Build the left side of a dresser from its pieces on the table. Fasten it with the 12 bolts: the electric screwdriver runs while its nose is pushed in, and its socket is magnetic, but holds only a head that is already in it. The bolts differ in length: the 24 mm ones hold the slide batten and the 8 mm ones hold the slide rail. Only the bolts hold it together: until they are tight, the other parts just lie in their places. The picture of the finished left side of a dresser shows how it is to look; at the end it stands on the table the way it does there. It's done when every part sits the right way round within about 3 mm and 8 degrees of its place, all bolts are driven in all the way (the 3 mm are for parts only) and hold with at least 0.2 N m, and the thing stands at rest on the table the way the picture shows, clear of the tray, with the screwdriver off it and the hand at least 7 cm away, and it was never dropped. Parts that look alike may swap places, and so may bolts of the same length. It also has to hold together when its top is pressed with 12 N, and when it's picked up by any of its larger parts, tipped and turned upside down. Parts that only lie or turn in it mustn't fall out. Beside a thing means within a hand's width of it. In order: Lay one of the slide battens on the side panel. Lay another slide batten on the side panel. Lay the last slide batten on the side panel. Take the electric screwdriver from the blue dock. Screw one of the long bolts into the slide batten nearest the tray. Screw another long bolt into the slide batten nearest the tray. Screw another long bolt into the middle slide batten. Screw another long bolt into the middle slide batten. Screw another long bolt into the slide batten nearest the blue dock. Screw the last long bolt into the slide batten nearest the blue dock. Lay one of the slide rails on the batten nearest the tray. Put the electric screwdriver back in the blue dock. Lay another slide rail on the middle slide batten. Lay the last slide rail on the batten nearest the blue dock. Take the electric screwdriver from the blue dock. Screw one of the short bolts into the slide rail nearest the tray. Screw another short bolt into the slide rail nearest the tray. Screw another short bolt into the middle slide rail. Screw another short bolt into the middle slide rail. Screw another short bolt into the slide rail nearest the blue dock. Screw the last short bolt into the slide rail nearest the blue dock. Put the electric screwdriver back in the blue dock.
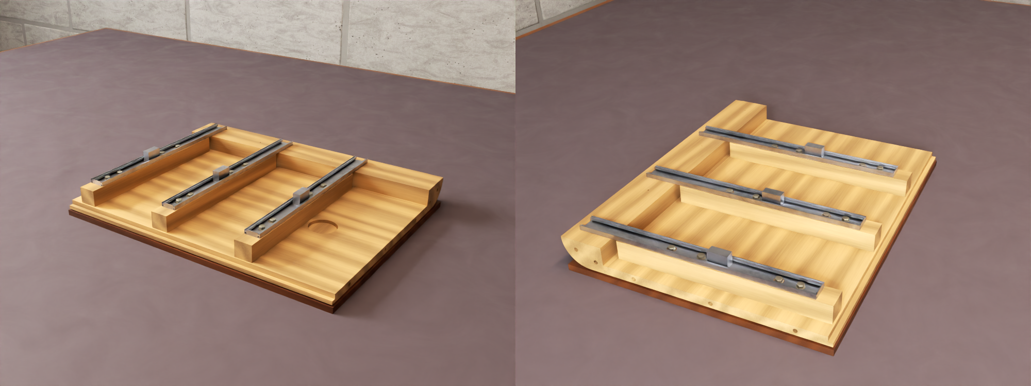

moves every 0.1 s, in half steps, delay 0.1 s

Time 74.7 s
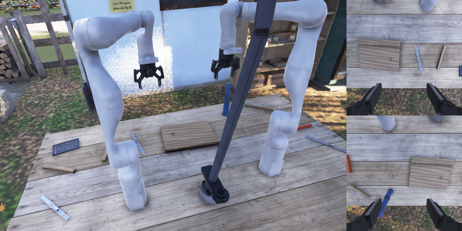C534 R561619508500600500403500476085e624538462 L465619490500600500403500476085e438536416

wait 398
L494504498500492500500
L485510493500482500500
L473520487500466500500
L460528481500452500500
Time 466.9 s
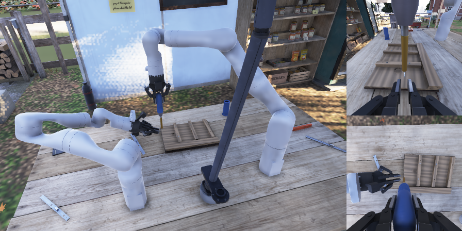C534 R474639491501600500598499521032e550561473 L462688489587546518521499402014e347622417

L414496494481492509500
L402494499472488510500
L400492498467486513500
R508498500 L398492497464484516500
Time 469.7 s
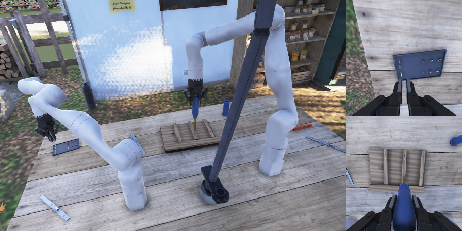C534 R522648494501600501598499521032e588540464 L315693481511597476595497532008e363608447

L493554502
L500544500
L502532501499500502500
L501518503
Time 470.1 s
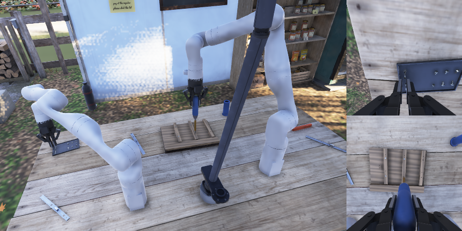C534 R522648494501600501598499521032e588540464 L314702481509597475594500533008e363611448

L503510503
L503506505
L501504503
L501504503
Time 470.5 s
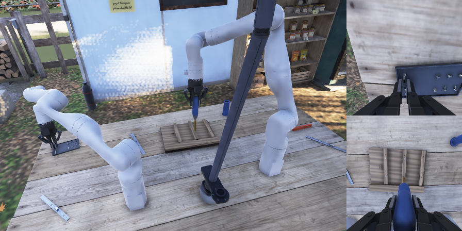C534 R522648494501600500598499521032e588540464 L314704482509597475594500533008e363612448

L500504500
hold
L501504498
hold
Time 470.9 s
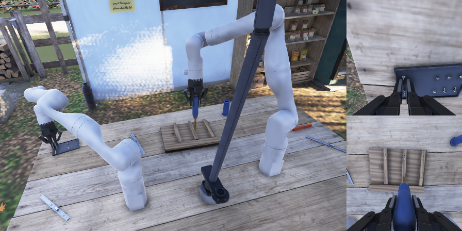C534 R522648494501600500598499521032e588540464 L315704482509597476594500533008e363611448

hold
hold
hold
hold
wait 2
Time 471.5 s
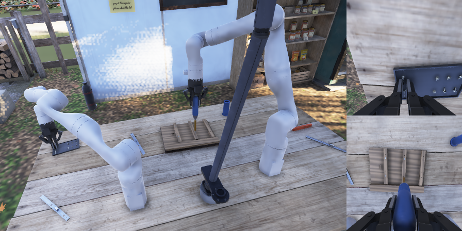C534 R522648494501600500598499521032e588540464 L315704482509597476594500533008e363611448

hold
hold
hold
hold
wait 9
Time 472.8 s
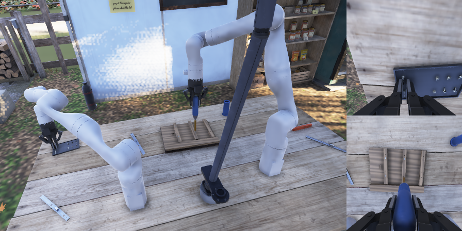C534 R522648494501600500598499521032e588540464 L315704482509597476594500533008e363611448

hold
hold
hold
hold
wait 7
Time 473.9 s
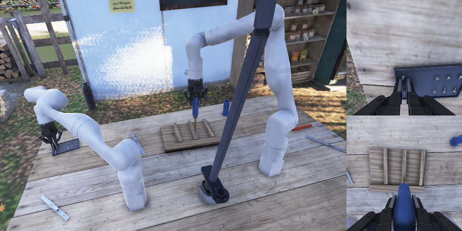C534 R522648494501600500598499521032e588540464 L315704482509597476594500533008e363611448

hold
hold
hold
hold
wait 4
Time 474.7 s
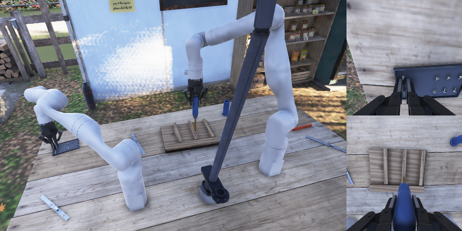C534 R522648494501600500598499521032e588540464 L315704482509597476594500533008e363611448

hold
hold
hold
hold
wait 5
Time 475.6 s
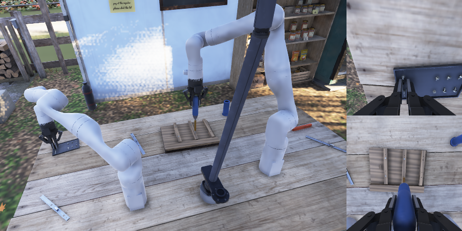C534 R522648494501600500598499521032e588540464 L315704482509597476594500533008e363611448

hold
hold
hold
hold
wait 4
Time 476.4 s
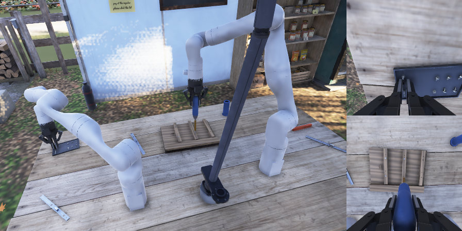C534 R522648494501600500598499521032e588540464 L315704482509597476594500533008e363611448

hold
hold
hold
hold
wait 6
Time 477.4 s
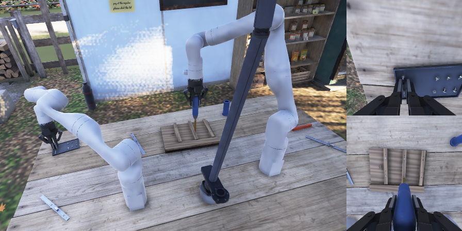C534 R522648494501600500598499521032e588540464 L315704482509597476594500533008e363611448

hold
hold
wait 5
R498500499 L499502497500500500495
R498502499
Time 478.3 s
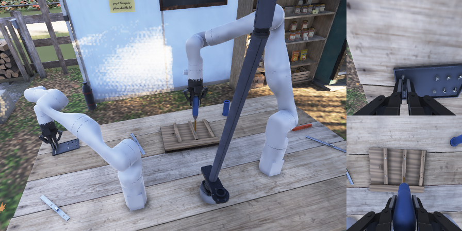C534 R522648494501600501598499521032e588540464 L315704482509597476594500533008e363611448

R498504499
R499504502
R499504502
R500504500
